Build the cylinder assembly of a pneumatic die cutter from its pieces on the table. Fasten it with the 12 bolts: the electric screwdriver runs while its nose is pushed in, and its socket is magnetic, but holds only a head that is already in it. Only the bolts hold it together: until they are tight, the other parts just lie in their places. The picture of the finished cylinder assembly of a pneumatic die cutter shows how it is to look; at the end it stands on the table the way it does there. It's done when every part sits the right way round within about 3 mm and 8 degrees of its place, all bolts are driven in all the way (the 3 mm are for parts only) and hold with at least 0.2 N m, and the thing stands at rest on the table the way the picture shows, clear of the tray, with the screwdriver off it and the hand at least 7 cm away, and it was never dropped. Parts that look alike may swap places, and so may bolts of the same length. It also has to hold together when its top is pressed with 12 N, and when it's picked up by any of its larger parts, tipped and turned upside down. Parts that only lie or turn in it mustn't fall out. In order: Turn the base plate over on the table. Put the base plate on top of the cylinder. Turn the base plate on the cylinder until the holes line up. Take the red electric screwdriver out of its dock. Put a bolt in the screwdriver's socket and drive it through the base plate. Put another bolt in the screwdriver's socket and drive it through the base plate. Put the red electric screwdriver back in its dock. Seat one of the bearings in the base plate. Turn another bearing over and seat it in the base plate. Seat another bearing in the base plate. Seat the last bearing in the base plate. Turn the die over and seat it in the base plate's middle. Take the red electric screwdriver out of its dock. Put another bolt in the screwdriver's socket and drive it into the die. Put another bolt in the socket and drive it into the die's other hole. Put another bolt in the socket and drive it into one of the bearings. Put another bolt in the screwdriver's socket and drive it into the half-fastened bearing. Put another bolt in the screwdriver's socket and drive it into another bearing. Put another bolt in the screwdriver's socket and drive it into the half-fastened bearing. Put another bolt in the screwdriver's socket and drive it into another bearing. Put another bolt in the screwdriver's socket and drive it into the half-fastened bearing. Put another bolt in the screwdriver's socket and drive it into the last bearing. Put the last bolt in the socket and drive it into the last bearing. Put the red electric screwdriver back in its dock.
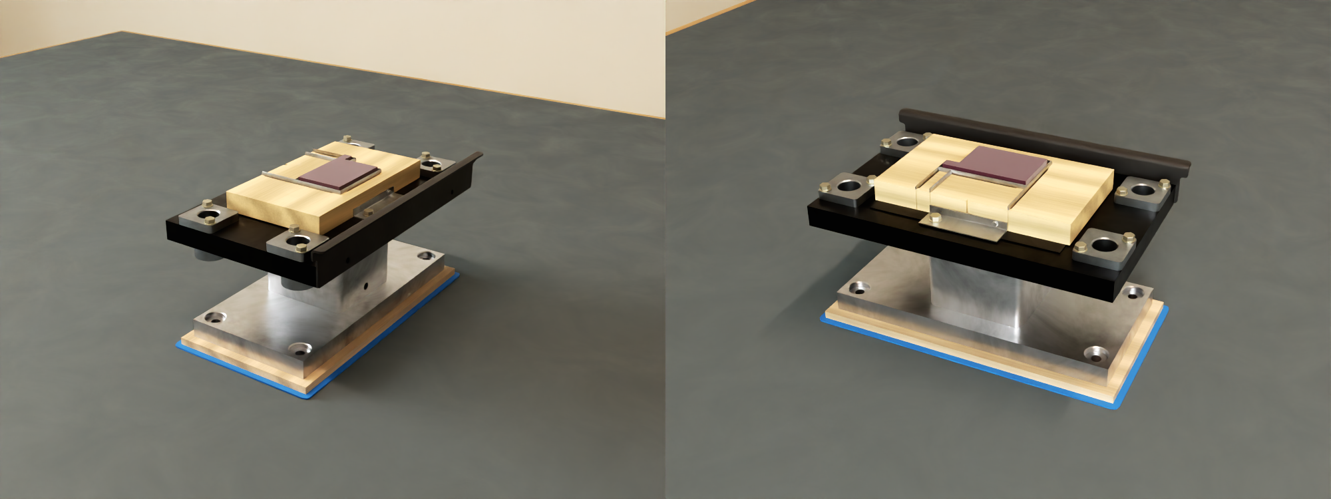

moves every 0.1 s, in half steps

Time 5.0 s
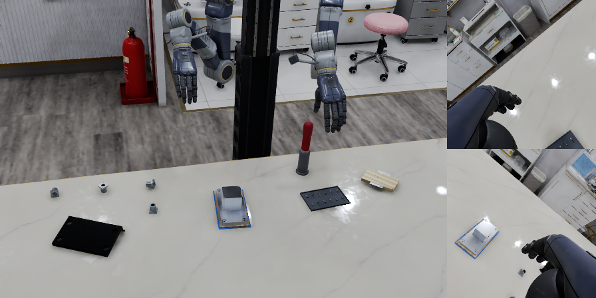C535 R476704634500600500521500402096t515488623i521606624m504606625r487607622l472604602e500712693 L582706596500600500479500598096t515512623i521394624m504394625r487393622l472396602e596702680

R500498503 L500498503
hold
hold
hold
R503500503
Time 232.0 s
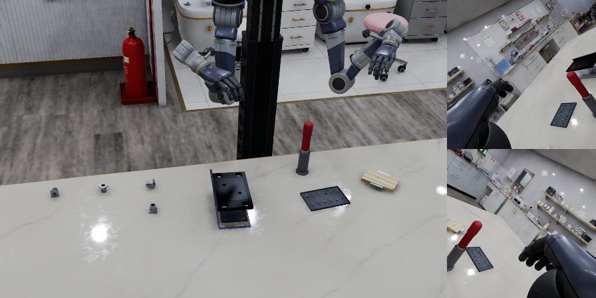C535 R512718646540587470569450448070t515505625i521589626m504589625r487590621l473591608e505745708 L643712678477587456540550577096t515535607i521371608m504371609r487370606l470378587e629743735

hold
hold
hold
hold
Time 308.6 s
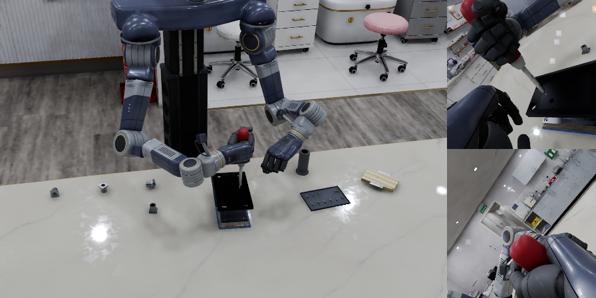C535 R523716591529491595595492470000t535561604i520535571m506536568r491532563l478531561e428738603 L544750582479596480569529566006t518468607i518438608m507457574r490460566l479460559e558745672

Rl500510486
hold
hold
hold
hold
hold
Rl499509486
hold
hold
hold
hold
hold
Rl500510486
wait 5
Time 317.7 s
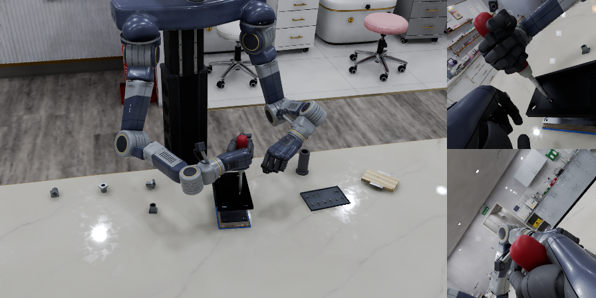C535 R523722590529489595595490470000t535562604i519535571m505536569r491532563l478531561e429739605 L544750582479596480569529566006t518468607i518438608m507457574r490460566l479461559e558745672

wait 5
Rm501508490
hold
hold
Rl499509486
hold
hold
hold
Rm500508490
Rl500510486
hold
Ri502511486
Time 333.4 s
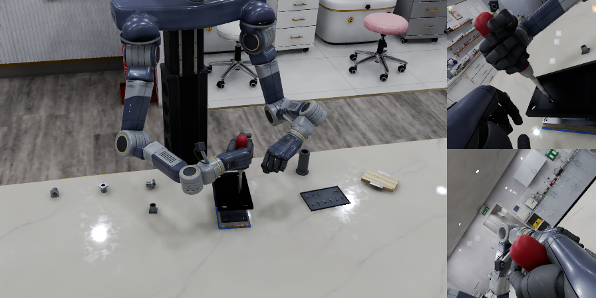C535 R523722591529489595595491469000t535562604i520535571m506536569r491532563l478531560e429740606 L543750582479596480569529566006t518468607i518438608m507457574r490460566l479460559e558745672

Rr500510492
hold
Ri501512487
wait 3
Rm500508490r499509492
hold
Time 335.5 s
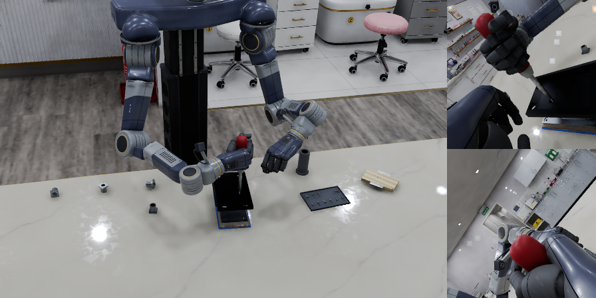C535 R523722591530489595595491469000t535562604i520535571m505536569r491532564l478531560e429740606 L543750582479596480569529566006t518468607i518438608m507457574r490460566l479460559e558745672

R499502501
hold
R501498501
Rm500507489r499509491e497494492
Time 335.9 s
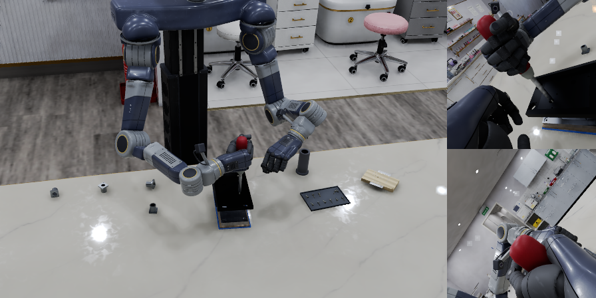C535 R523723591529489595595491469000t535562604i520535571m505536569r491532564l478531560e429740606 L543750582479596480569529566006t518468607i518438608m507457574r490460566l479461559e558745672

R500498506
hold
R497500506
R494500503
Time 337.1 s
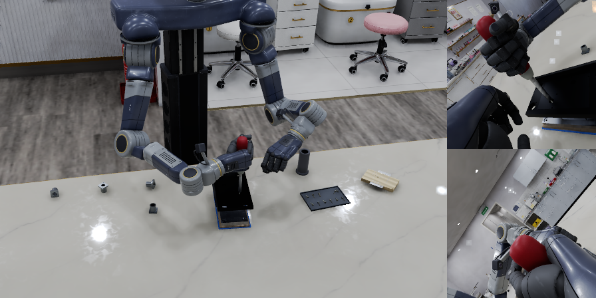C535 R523723591530490595595491469000t535562604i520535571m505536568r491532563l478531560e429739605 L543750582479596480569529566006t518468607i518438608m507457574r490460566l479460559e558745672

R499500504
R496498504
R494496506
R496496504r499509492
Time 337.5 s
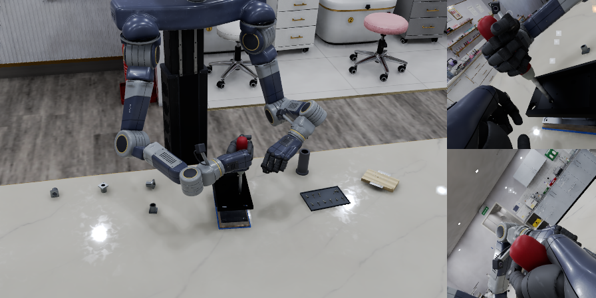C535 R523723591530489595595491469000t535562604i520535571m505536568r491532563l478531560e429740606 L544750582479596480569529566006t518468607i518438608m507457574r490460566l479460559e558745672

R496498501
R497498500
R500500500
Ri502512487
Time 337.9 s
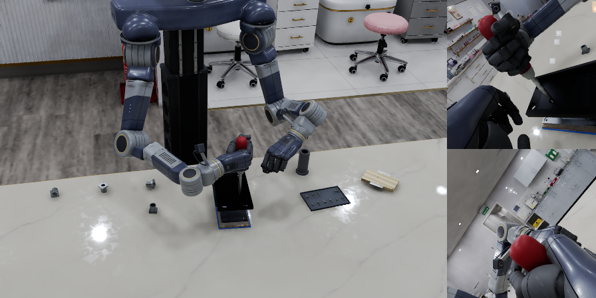C535 R523724591529489595595490470000t535562604i520535571m505536568r491532563l478531560e429739605 L544750582479596480569529566006t518468607i518438608m507457574r490460566l479460559e558745672

hold
hold
hold
Rl501510486
hold
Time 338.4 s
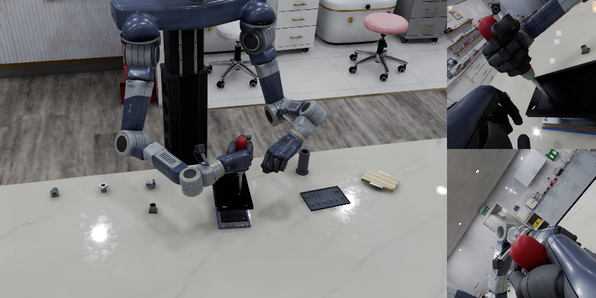C535 R523724591529489595595490470000t535562604i520535571m505536568r491532563l479531560e429739605 L544750582479596480569529566006t518468607i518438608m507457574r490460566l479460559e558745672

hold
hold
hold
Ri501512487m500509491
Rl500510486
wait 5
Ri502511486
Rm500508490l499510487
hold
hold
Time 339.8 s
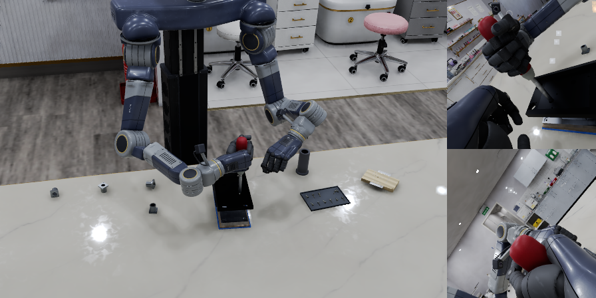C535 R523724591529489595595490470000t535562604i520535571m505536569r491532563l478531561e429739605 L544750582479596480569529566006t518468607i518438608m507457574r490460566l479460559e558745672

hold
hold
hold
hold
hold
hold
hold
hold
Rm500507489
Rl500510486
hold
hold
hold
hold
hold
hold
hold
Rm500508491
hold
hold
hold
hold
hold
hold
Rr500509492
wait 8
Rr499509491
hold
Ri501512487
hold
hold
hold
hold
hold
R499500501l501510486
R500502503
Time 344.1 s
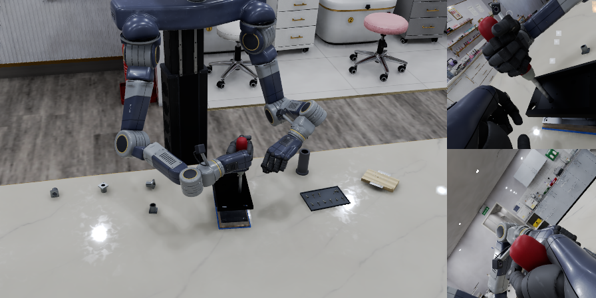C535 R523724591529489595595490470000t535562604i519535571m505536568r491532563l478531561e429739605 L544750582479596480569529566006t518468607i518438608m507457574r490460566l479460559e558745672

R500502503
R500502503i502511486m500509491l500510486
R499502501
R499502501
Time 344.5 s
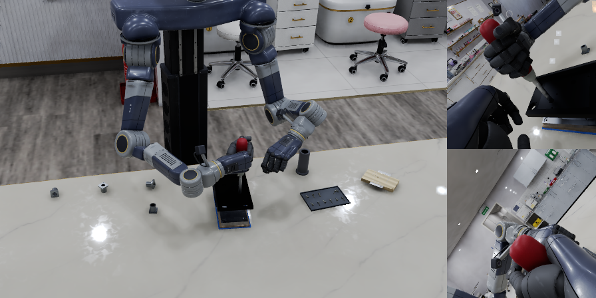C535 R523725591529489595595491470000t535562604i520535571m505536569r491532563l478531561e429740606 L543750582479596480569529566006t518468607i518438608m507457574r490460566l479461559e558745672

hold
R499500501
hold
R500498503r499509492
Rm501508490
R499498504
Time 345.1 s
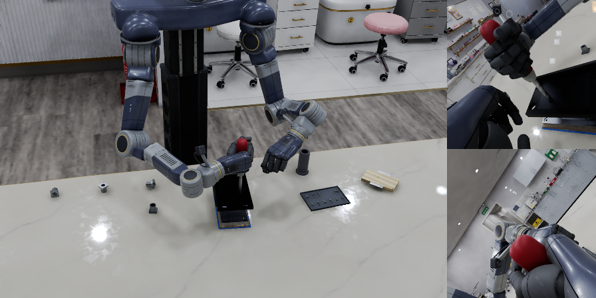C535 R523725591530489595595491469000t535562604i520535571m506536569r491532563l478531561e429740605 L543750582479596480569529566006t518468607i518438608m507457574r490460566l479461559e558745672

hold
R497498503
hold
R497498500l499509486
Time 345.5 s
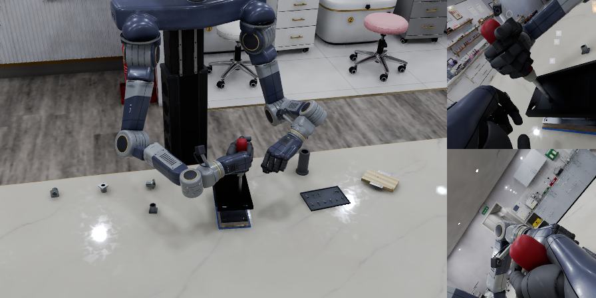C535 R523725591529489595595490470000t535562604i520535571m506536569r491532563l478531561e429740606 L544750582479596480569529566006t518468607i518438608m507457574r490460566l479460559e558745672

Rm500508490
R500498500
hold
R500498503
R499498504
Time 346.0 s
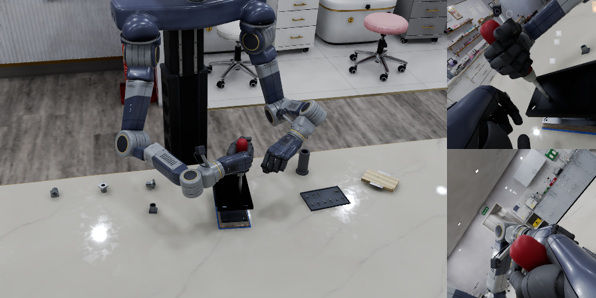C535 R523725591530489595595491469000t535562604i520535571m506536569r491532563l478531560e429740606 L543750582479596480569529566006t518468607i518438608m507457574r490460566l479460559e558745672

hold
Rm500507489
hold
Rl500510486
Ri502512487
hold
hold
hold
hold
Rl501510486
Rm499508491
hold
hold
hold
Rm500508491l500510486
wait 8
Ri501511486m501508491
Rl499510487
hold
hold
hold
hold
Rm500508490
hold
hold
hold
hold
hold
Rl500510486
Ri502511486
hold
hold
hold
Rm499508491
hold
Rr499509491
hold
hold
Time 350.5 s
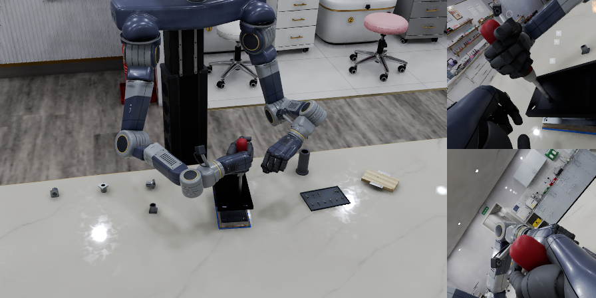C535 R523725591529489595595490470000t535562604i520535571m506536568r491532563l478531560e429740606 L544750582479596480569529566006t518468607i518438608m507457574r490460566l479461559e558745672

hold
Rm500508490
hold
hold
hold
Rm501508490
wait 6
Rm500508491
hold
hold
hold
hold
hold
R499504504
R499508504l501510486
R500510503
R500510503m499508491
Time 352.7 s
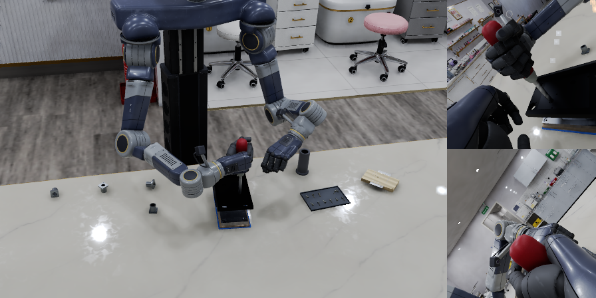C535 R523726591529490595595490470000t535562604i520535571m506536568r491532563l479531561e429740606 L543750582479596480569529566006t518468607i518438608m507457574r490460566l479460559e558745672

R499510501l500510486 L500500500
R499510501r499509492
hold
R501508501
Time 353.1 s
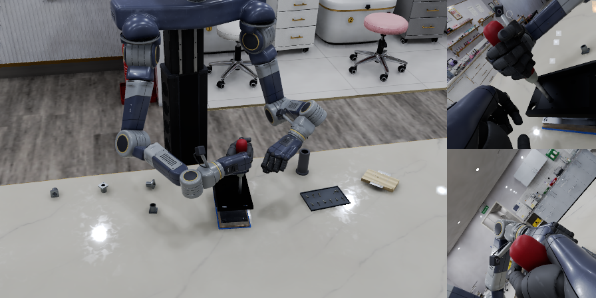C535 R523726591529491595595490470000t535562604i520535571m505536569r491532563l478531561e429740606 L544750582479596480569529566006t518468607i518438608m507457574r490460566l479460559e558745672

Ri501512487
hold
hold
Rm500508490
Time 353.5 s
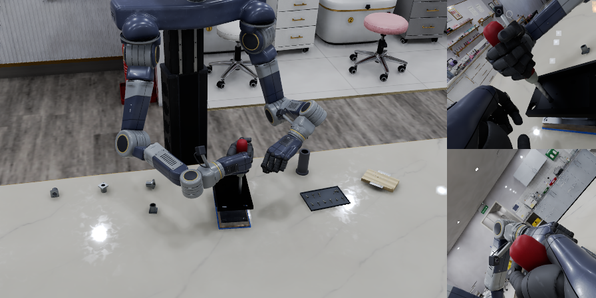C535 R523727591529491595595490470000t535562604i519535571m505536569r491532564l478531561e429740606 L544750582479596480569529566006t518468607i518438608m507457574r490460566l479460559e558745672

Re528516526
R499508501l499510486 Lt500498500i500502500
R499510501 L507502504501500499500t500498499i500503499
L516508507501502499500t500492496i501508496m500500498r500500498l500500498
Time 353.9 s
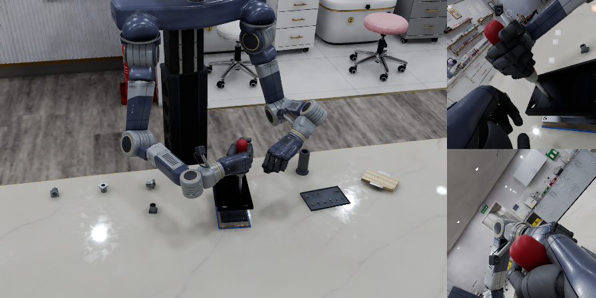C535 R523727592529491595595490470000t535562604i519535571m505536568r491532564l478531560e433742609 L545751582480596481569528566003t518466606i518440608m507457574r490460566l479461559e558745672

R500510500i502511486 L530518510503506497500t501487493i502513493m500500497r500500497
R500510500 L544526516506510494500t502485492i503514492m500500497r500500497l501500497
L561534521509514492500t502489495i502509495m500500497r500500497e531486500
Rm501508491 L575542524507516490500t500505502i499494504m500500499r500500499l501500500
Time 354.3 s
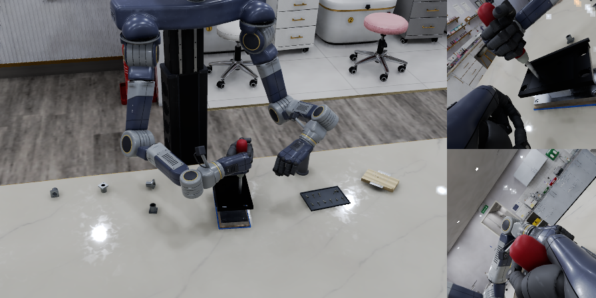C535 R523727591529491595595490470000t535562604i520535571m505536568r491532564l478531560e433742609 L556757586483598486576522561000t518458603i519447604m507457570r490460562l479460556e562743672

L581546524507516490500t500506503m499500502r500499503l500501502
R499510501 L576544526507516490500t499506503l500500503
Rm500508491 L578542527509516489500m500500502r500500502l500500502
L579542528507516487500m500500502r500500502l500500501
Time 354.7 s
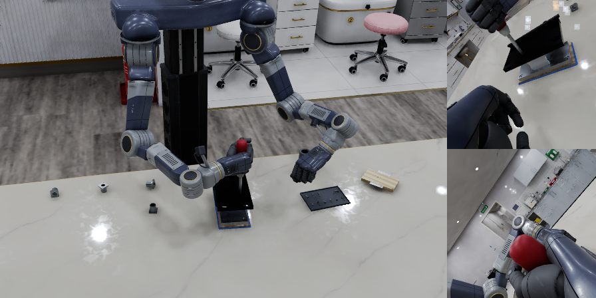C535 R523727592529491595595490470000t535562604i520535571m506536568r491532564l478531560e433741609 L574768592489599493584513552000t517464606i519442608m506457572r490459565l479461559e569739671

L575544527507514487500m500500502l500500501
R499510499 L568548526506514489500r500500501
L554542520506512492500
L537534514504508493500
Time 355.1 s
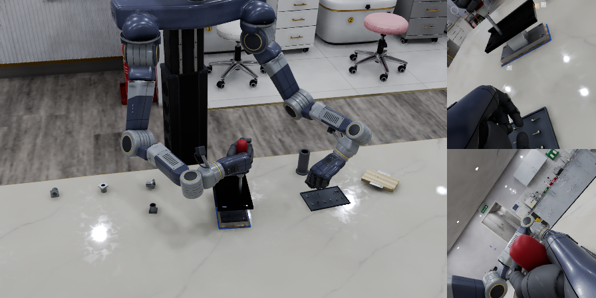C535 R523727592529491595595490470000t535562604i520535571m506536568r491532564l478531560e433741609 L588777597495600498590505544001t517465606i519441608m506457574r490459566l479461560e575735670

Rm499508491 L520524506
R497510500 L508514503
L501508501
hold
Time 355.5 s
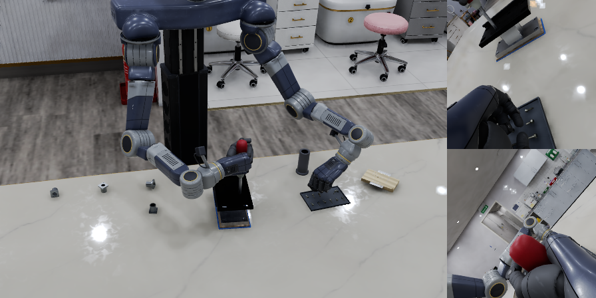C535 R523727592529491595595490470000t535562604i520535571m505536569r491532564l478531560e433741609 L590781598496600498590504544001t517465606i519441608m506457574r490459566l479461560e576735670

R500512500
Rr499509491l500510486
hold
Rm500508491
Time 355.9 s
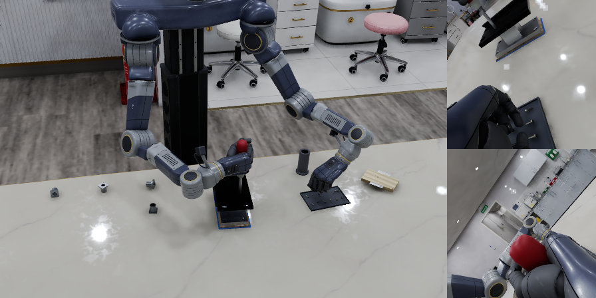C535 R523727592529491595595490470000t535562604i520535571m505536569r491532563l478531560e433741609 L590781598497600498590504544001t517465606i519441608m506457574r490459566l479461560e576735670

hold
hold
R497510500
hold
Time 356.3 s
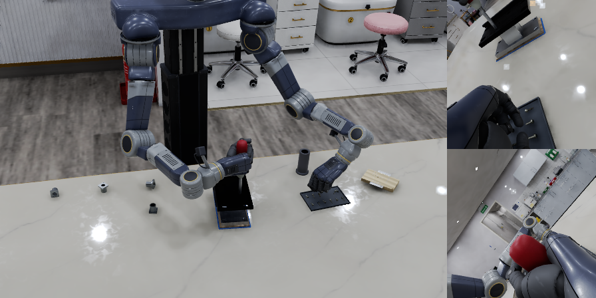C535 R523728592529491595595490470000t535562604i520535571m505536569r491532563l478531560e433741609 L590781598497600498590504544001t517465606i519441608m506457574r490459566l479461560e576735670

hold
Rm500508490
hold
hold
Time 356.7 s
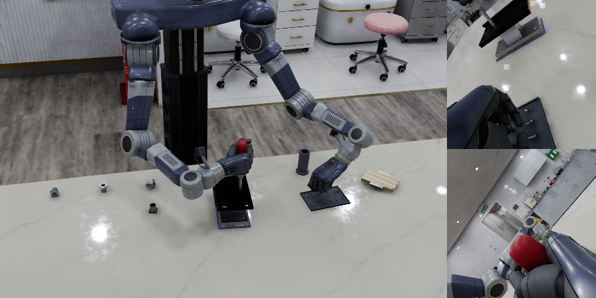C535 R523728592529491595595490470000t535562604i520535571m505536569r491532563l478531560e433742609 L590780598497600498590504544001t517465606i519441608m506457574r490459566l479461560e576735670

hold
R500510500
Ri501512487l500510487
Rr499510492
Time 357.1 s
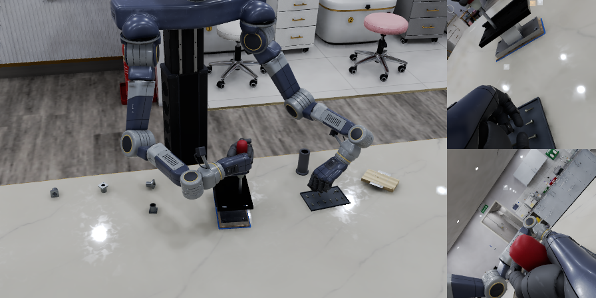C535 R523728592529491595595490470000t535562604i520535571m505536569r491532563l478531560e433741609 L590780598497600498590504544001t517465606i519441608m506457574r490459566l479461560e576735670

R497510500
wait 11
Rl500510487
hold
hold
hold
hold
hold
hold
hold
hold
hold
Ri502511486
Rm500507489
hold
hold
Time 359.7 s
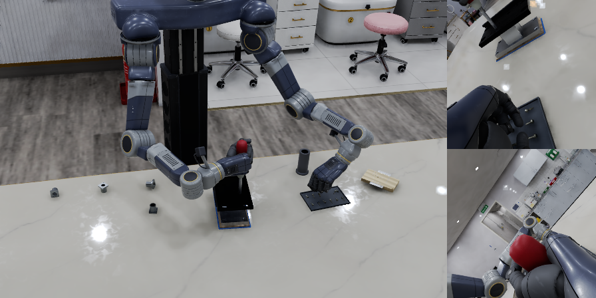C535 R523728592529491595595490470000t535562604i520535571m505535568r491532563l478531560e433741609 L590780598497600498590504544001t517465606i519441608m506457574r490459566l479461560e576735670

hold
hold
Rm500508490
hold
hold
Rm500508491l499510487
hold
hold
Rr499509491
hold
hold
Rl500510487
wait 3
Rl500509488
hold
hold
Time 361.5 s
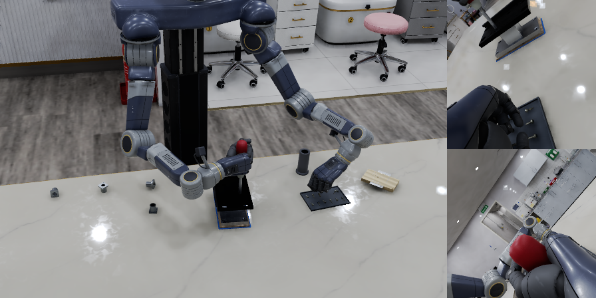C535 R523728592529491595595490470000t535562604i520535571m506536568r491532563l478531561e433741609 L590780598497600498590504544001t517465606i519441608m506457574r490459566l479461560e576735670

hold
Ri501512487
hold
Rl500509487
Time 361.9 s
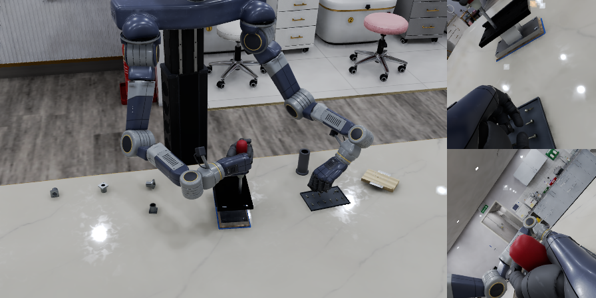C535 R523728592529491595595490470000t535562604i519535571m506536568r491532563l478531561e433741609 L590780598497600498590504544001t517465606i519441608m506457574r490459566l479461560e576735670

hold
Lt500507501i499492500
Lt499516500i498484500
Rm500508491
hold
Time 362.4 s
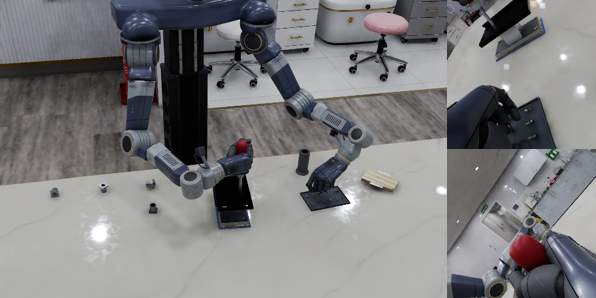C535 R523728592529491595595490470000t535562604i519535571m506536568r491532563l478531561e433741609 L590780598497600498590504544020t517478607i517428608m506457574r490459566l479461560e576735670

hold
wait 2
Ri502511486
hold
Rr499509492
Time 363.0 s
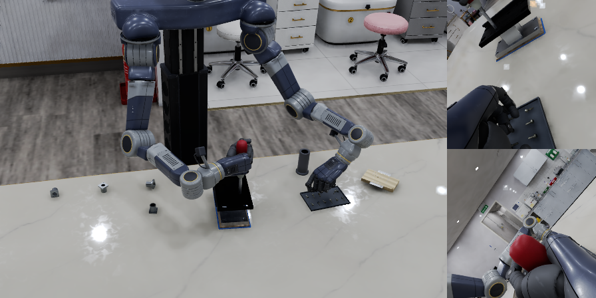C535 R523728592529491595595490470000t535562604i520535571m506536568r491532563l478531561e433741609 L590780598497600498590504544024t516481606i517426608m506457574r490459566l479461560e576735670

hold
hold
hold
hold
Lt500497500i500504500
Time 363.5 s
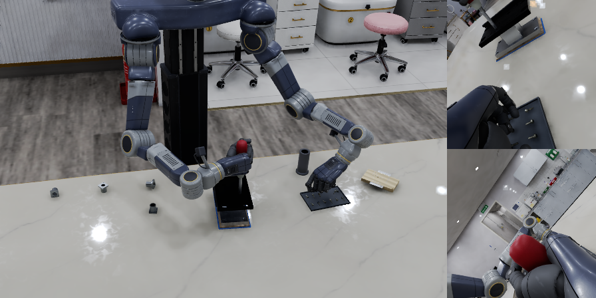C535 R523728592529491595595490470000t535562604i520535571m506536568r491532564l478531561e433741609 L590780598497600498590504544024t516480606i517426608m506457574r490459566l479461560e576735670

Lt501489500i501512500
Li501512500
Lt501491500i501512500
Lt501495500i501505500
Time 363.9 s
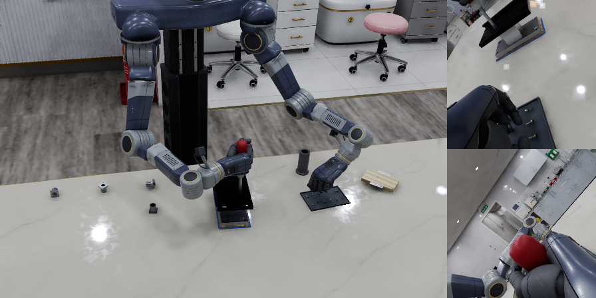C535 R523728592529491595595490470000t535562604i520535571m506536568r491532564l478531561e433741609 L590780598497600498590504544006t517469607i518439608m506457574r490459566l479461560e576735670

Rr499509491 Lt500496500i500504500
Li500501500
Lt500502498i501506497m500500499r500500499l500500499
Rm499509492 Lt501495495i502511494m500500497r500500497l500500497
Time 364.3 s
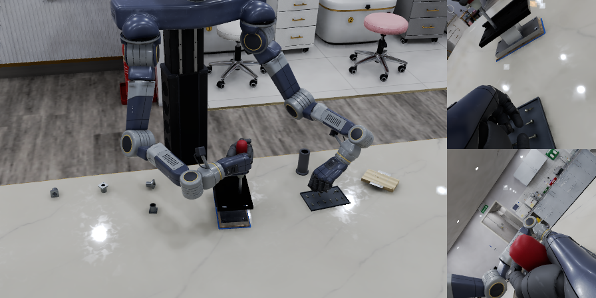C535 R523728592529491595595490470000t535562604i520535571m506536568r491532563l478531561e433741609 L590780598497600498590504544002t518467606i519444607m506457573r490459566l479461559e576735670

Rl500509486 Lt502488493i503515491m500500497l501500497
Ri501511486 Li502511494m500500497r500500497
Lt499503504i498492505m500500502r500500502l500500502
Rm500507490 Lt499503503r500500502l500500502
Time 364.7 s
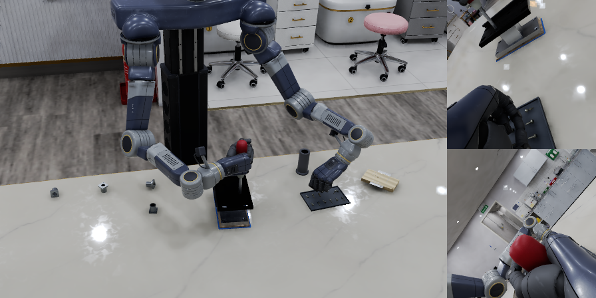C535 R523728592529491595595490470000t535562604i519535571m505537569r491532563l478531560e433741609 L590780598497600498590504544000t518462604i520447606m506457572r490460564l479461558e576735670

Lt499503503
Lm500499502r500500501l500500501
hold
Li500499500
Rm501507489
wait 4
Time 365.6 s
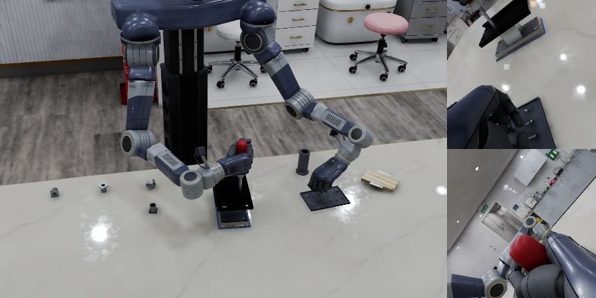C535 R523728592529491595595490470000t535562604i519535571m505536568r491532563l478531560e433742609 L590780598497600498590504544000t517464606i518442608m506456574r490460566l479461559e576735670

hold
Rm500508490
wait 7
Rm499508490l501509487
hold
hold
hold
Rm500508491
hold
Rl500509487
Rr499509492
hold
Ri502512487
hold
L500502500
L501508499
L501510499499500501500
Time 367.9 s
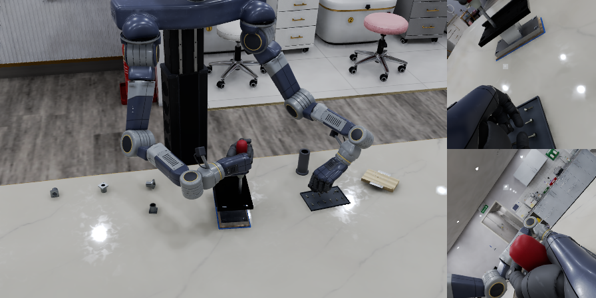C535 R523728592529491595595490470000t535562604i520535571m505536569r491532563l478531560e433742609 L590781597496600498590504544000t517464606i518442608m506456574r490460566l479461559e576735669

L501510499
Rm500508490 L501508499499500501500
L500508500
L500510500499502501500
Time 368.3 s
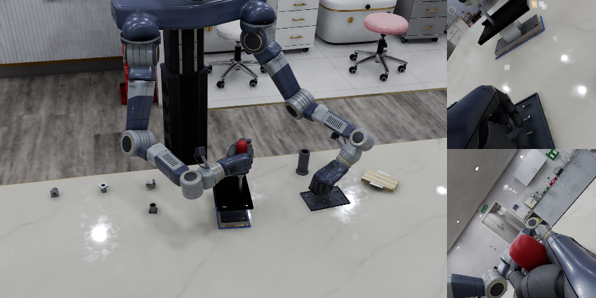C535 R523728592529491595595490470000t535562604i520535571m505536569r491532563l478531560e433741609 L591783597495600497590505544000t517464606i518442608m506456574r490460566l479461559e576734669

L500512500
L500510500499500501500
L500508500
L500506500
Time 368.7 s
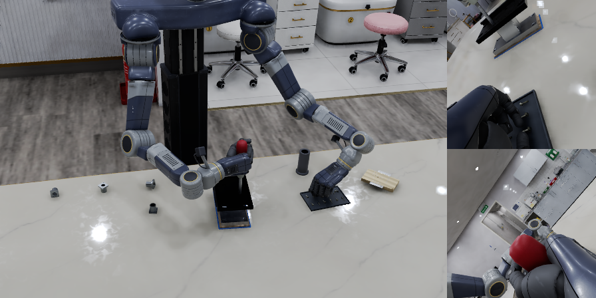C535 R523728592529491595595490470000t535562604i520535571m505536569r491532563l478531560e433742609 L591786597494600496590507543000t517464606i518442608m506456574r490460566l479461559e576734668

L499504499
L499504499
Ri501511486m501507489 L500504500
L500504500
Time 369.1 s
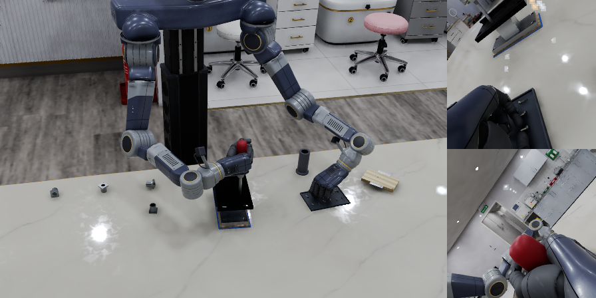C535 R523728592529491595595490470000t535562604i520535571m506536569r491532563l478531560e433741609 L591787597494600497590507543000t517464606i518442608m506456574r490460566l479461559e576734668

L500504500
Rm500508490 L500504500
R499512499 L499504501
L497506500
L497506500501500501500
